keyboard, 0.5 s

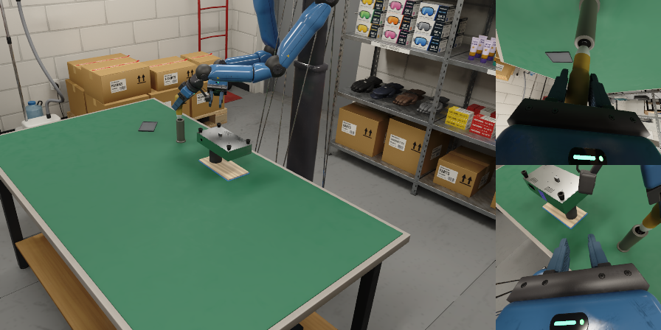R -129 785 2031, -6 56 -83, -100 -5 4, 36. L -302 782 1991, -58 79 21, -33 2 -95, 39. Base. Camera 965, 2 48 88, 100 -3 0

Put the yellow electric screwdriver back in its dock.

L> f5 s1 x39
